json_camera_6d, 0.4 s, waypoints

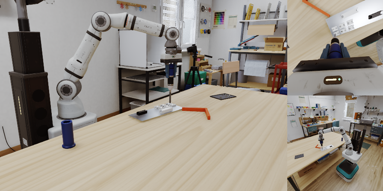R 152 -112 1241, 1 97 26, -92 11 -39, 33. Base. Camera 1147, 0 -97 -25
{"arm": {"position": [0.152, -0.112, 1.241], "rotation": [0.401, 0.233, -0.886, -0.916, 0.110, -0.386], "gripper": 0.033}, "base": [0.000, 0.000, 0.000]}

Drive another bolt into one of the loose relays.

{"arm": {"position": [0.152, -0.115, 1.240], "rotation": [0.388, 0.236, -0.891, -0.922, 0.104, -0.374], "gripper": 0.000}, "base": [0.000, 0.000, 0.000]}
